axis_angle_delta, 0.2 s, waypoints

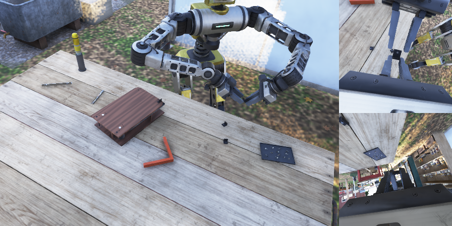R 449 -41 195, 37 72 -59, -86 50 8, 29. L 469 -4 186, -35 -47 -81, -86 50 8, 20. Base. Camera 1151 -653 921, -67 26 -70, 31 95 6

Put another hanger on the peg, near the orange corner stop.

right position: 0.3 0.5 -0.3; rotation: -0.14 -0.41 -0.90 0.1
left gripper: 1.1
base: 0.0 0.0 0.0
